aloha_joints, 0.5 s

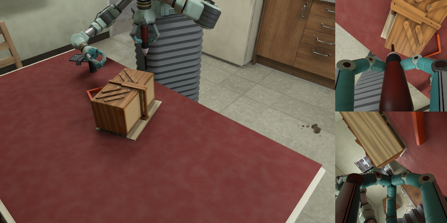R joints 51 6 -63 56 -81 81 -54, 459 160 127, -38 89 -27, -74 -46 -49, 0, tips 0 -7 132, 7 4 133, -7 5 133. L joints 126 90 -100 128 -129 142 -4, 286 438 339, 1 0 -100, 98 18 1, 27, tips 0 26 132, 17 -9 131, -17 -8 131. Torso joints 398. Base. Camera 627 1545 835, -29 -74 -61, -93 38 -1
[2.203, 1.575, -1.752, 2.238, -2.259, 2.473, -0.076, 0.19, 0.000, 0.026, 0.132, 0.017, -0.009, 0.131, -0.017, -0.008, 0.131, 0.888, 0.097, -1.104, 0.984, -1.412, 1.419, -0.946, 0.00, 0.000, -0.007, 0.132, 0.007, 0.004, 0.133, -0.007, 0.005, 0.133, 0.398, 0.000, 0.000, 0.000]

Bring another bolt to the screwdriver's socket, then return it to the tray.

[2.156, 1.602, -1.779, 2.277, -2.262, 2.390, -0.026, 0.08, 0.000, 0.011, 0.123, 0.001, 0.003, 0.116, -0.002, 0.003, 0.118, 0.887, 0.097, -1.104, 0.985, -1.412, 1.419, -0.945, 0.00, 0.000, -0.003, 0.129, 0.004, 0.003, 0.131, -0.003, 0.000, 0.129, 0.398, 0.000, 0.000, 0.000]
